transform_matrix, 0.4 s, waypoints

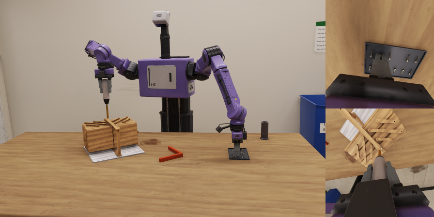R 477 -189 1075, 0 0 -100, 26 -97 0, 36. L 446 531 775, 0 2 -100, -98 -21 0, 2. Base. Camera 1859 765 1324, -89 -39 -21, -40 92 -4
right matrix: 0.966 0.257 0.003 0.477 0.257 -0.966 -0.001 -0.189 0.003 0.002 -1.000 1.075; gripper: 0.036
left matrix: 0.213 -0.977 -0.004 0.446 -0.977 -0.213 0.019 0.531 -0.019 0.000 -1.000 0.775; gripper: 0.002
base: 0.000 0.000 0.000

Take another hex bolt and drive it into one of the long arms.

right matrix: 0.965 0.261 0.003 0.477 0.261 -0.965 -0.004 -0.189 0.002 0.005 -1.000 1.070; gripper: 0.001
left matrix: 0.209 -0.978 -0.001 0.447 -0.978 -0.209 0.003 0.529 -0.004 0.001 -1.000 0.784; gripper: 0.000
base: 0.000 0.000 0.001
